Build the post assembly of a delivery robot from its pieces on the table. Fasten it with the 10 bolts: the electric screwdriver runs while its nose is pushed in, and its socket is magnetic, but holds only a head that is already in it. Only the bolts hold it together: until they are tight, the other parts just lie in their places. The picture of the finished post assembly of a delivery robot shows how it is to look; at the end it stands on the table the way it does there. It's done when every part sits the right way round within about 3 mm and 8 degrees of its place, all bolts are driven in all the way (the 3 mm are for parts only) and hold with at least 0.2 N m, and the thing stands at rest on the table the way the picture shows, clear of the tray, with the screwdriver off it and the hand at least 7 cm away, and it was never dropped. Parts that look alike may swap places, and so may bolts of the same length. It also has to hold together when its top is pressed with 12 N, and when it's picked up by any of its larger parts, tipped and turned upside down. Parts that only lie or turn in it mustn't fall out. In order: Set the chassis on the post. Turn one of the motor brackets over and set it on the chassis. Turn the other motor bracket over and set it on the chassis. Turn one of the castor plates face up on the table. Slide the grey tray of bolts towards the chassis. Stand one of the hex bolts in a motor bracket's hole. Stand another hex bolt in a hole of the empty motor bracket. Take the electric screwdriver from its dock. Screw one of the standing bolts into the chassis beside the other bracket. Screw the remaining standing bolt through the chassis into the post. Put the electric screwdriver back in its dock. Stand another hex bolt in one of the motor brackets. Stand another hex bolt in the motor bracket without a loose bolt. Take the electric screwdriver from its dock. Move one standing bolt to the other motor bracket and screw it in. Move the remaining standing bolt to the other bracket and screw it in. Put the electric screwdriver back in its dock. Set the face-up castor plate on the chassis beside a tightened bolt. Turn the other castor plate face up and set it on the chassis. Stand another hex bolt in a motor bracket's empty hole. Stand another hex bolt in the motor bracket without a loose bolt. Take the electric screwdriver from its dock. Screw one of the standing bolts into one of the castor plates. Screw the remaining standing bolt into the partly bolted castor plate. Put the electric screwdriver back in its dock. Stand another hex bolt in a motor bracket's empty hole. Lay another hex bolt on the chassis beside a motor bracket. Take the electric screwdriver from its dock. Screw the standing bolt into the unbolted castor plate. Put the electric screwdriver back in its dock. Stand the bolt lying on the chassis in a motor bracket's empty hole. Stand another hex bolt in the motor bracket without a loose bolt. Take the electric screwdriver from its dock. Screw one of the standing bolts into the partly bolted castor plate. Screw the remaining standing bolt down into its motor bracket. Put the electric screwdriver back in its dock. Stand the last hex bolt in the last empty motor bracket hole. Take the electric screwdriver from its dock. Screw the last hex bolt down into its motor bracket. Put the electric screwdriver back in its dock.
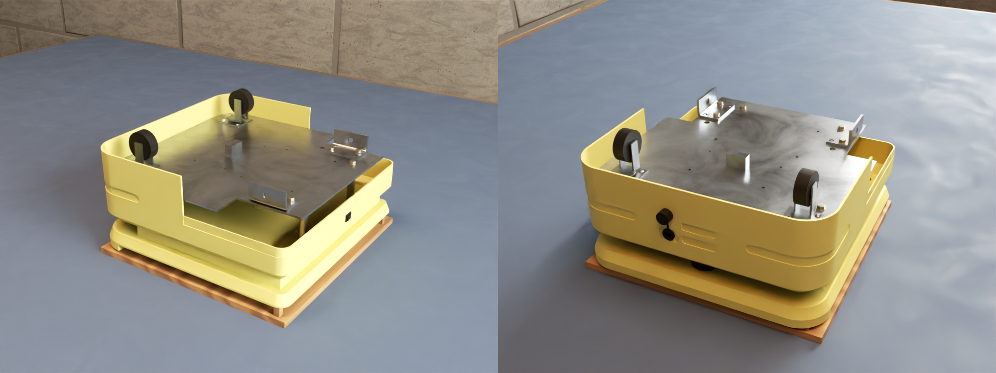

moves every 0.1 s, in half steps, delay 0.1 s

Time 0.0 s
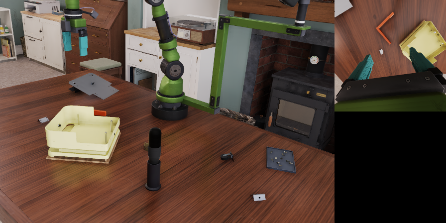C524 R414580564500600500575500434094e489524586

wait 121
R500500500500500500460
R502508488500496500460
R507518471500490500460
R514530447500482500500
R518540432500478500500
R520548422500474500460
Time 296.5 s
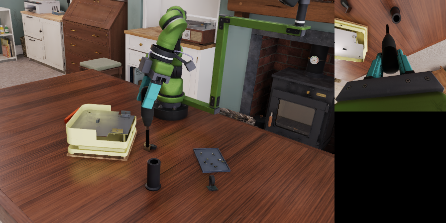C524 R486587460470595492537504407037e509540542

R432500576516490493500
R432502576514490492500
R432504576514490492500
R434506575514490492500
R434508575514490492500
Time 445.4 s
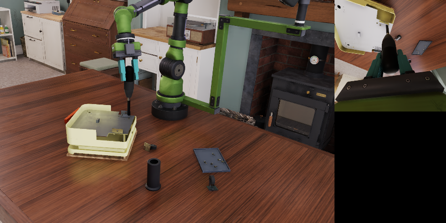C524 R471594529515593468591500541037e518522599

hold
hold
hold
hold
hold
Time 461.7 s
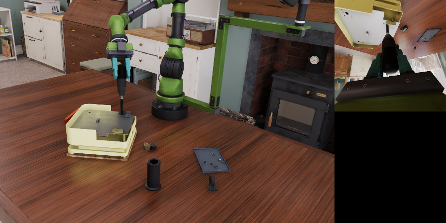C524 R463595540516577438594507534037e515525616

R506500502499462513500
R506502502499464513500
R504502501500464511500
R503500503499474508500
R501496503
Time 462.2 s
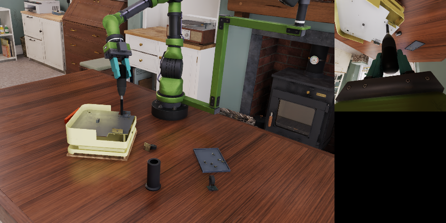C524 R464595540527578444576518562037e510523612

R501492503
R499486502
R502478490513500501500
R503472469527500502500
R505470455535500505500
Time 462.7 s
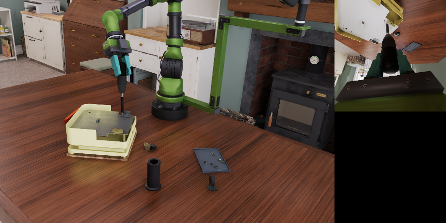C524 R464592539527582450575514565037e510523612

R507472453536500506500
R505480465526500504500
hold
hold
R500498500
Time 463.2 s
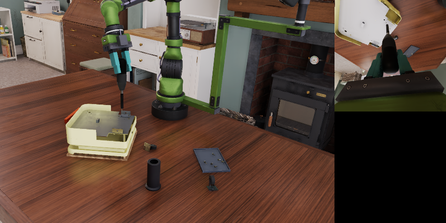C524 R465587531525592470574502567037e508521600

R500498500e491502512
hold
hold
hold
hold
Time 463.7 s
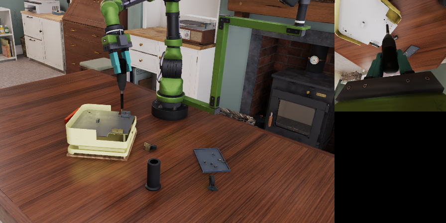C524 R465587531525592469575502567037e507522601

hold
hold
hold
hold
hold
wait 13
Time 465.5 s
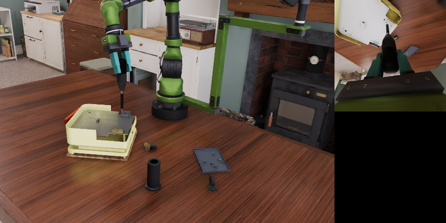C524 R465587531525592469575502567037e507522601

hold
hold
hold
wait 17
R500496489502500501500
R498494467
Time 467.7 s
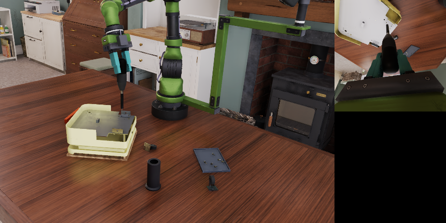C524 R465587531525592469575502567037e507522601

R496492443502500501500
R494492421502500501500
R494492405504500501500
R493494401
R494500405502500501500
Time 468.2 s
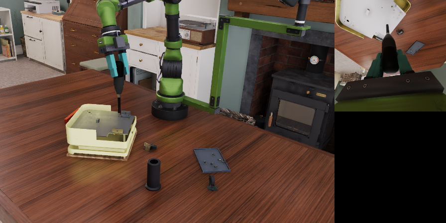C524 R464586514524593472574501567037e506522584

R493508418502500501500
R495516440
R497524469
R499522491500502500500
hold
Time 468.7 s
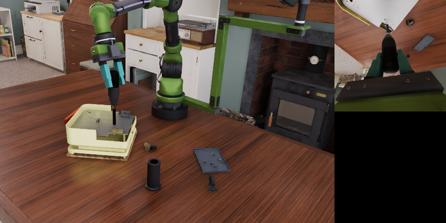C524 R463589496524593473574500567037e504526565

hold
R499498502
hold
Re485496516
hold
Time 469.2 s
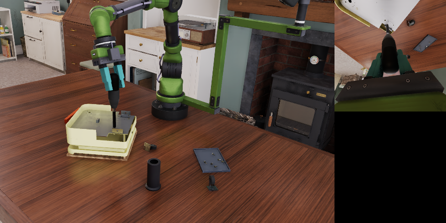C524 R463591496524593474575500567037e504526565

hold
hold
hold
hold
hold
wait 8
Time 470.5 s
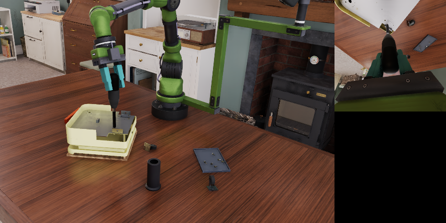C524 R463591496524593474575500567037e502526567

hold
hold
hold
hold
hold
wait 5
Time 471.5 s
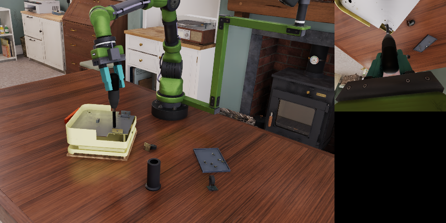C524 R463591496524593474575500567037e502526567

hold
hold
hold
hold
hold
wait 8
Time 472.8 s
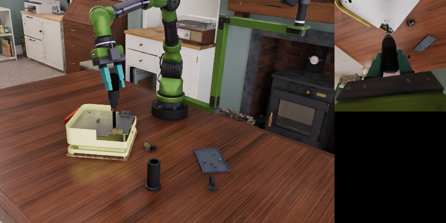C524 R463591496524593474575500567037e502526567

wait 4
R500500500
R498504499
R498506499
R500508500
R499508502
